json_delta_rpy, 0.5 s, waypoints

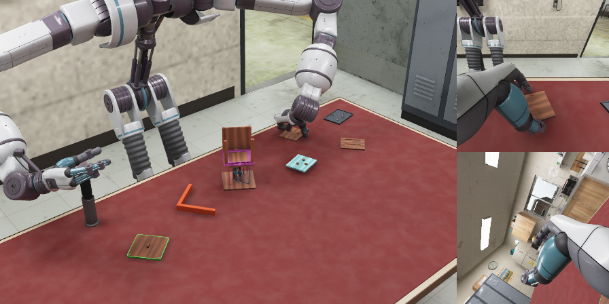R 571 -533 320, 19 95 25, 96 -24 16, 53, tips 21 8 153, 22 108 155, 8 54 93. L 427 369 22, -13 48 -87, 96 27 0, 56, tips 22 -6 154, 22 -110 155, 8 -54 92. Base. Camera 1909 -1137 1180, -67 53 -51, 63 78 -2

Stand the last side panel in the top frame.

{"right": {"position": {"x": 0.8, "y": 0.3, "z": 1.0}, "rotation": {"roll": 0.0, "pitch": 0.1, "yaw": 0.1}, "thumb": {"thumb_x": 0.2, "thumb_y": 0.0, "thumb_z": -0.1}, "index": {"index_x": 0.0, "index_y": 0.2, "index_z": 0.0}, "middle": {"middle_x": 0.0, "middle_y": 0.0, "middle_z": 0.1}}, "left": {"position": {"x": 0.0, "y": 0.0, "z": -0.4}, "grip": 0.29, "thumb": {"thumb_x": 0.1, "thumb_y": -14.8, "thumb_z": 0.0}, "index": {"index_x": 0.0, "index_y": 16.3, "index_z": 0.0}, "middle": {"middle_x": 0.0, "middle_y": 0.0, "middle_z": 0.1}}, "base": {"forward": -0.1, "left": -0.4, "turn_left": 0.0}}
